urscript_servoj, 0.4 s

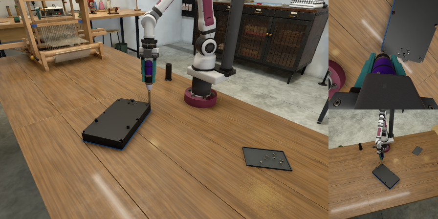R joints 27 4 133 5 46 -93, 276 -86 166, 16 14 -98, 66 -75 0, 34. Camera 803 615 538, -57 -64 -52, -75 66 1
servoj([0.4658, 0.0722, 2.3145, 0.0934, 0.8090, -1.6258])
rq_move(145)

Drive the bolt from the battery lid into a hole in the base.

servoj([0.4591, 0.0767, 2.3227, 0.0939, 0.7950, -1.6157])
rq_move(177)
